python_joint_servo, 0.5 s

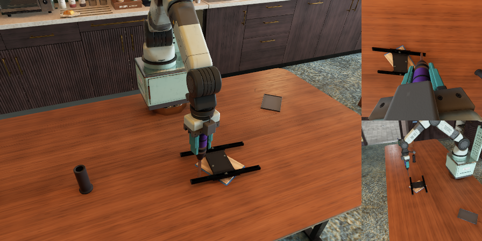R joints 8 46 6 84 -5 50 -12, 559 -67 964, 0 0 -100, 21 -98 0, 37. Camera 1099 -329 1505, -76 28 -59, 35 94 -1
arm.servo_j([0.138, 0.804, 0.109, 1.472, -0.096, 0.870, -0.208])
arm.gripper.move(0.037)

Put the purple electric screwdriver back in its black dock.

arm.servo_j([0.358, 0.790, 0.126, 1.426, -0.110, 0.933, -0.476])
arm.gripper.move(0.000)
